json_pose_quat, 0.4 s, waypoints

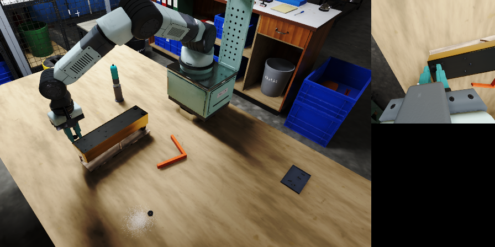R 581 -95 154, 0 -1 -100, -100 1 0, 18. Camera 754 585 790, -55 -48 -68, -69 72 4
{"arm": {"position": [0.581, -0.095, 0.154], "rotation": [0.002, 0.705, -0.709, 0.002], "gripper": 0.018}}

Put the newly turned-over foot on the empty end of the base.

{"arm": {"position": [0.582, -0.093, 0.152], "rotation": [0.002, 0.705, -0.710, 0.002], "gripper": 0.014}}
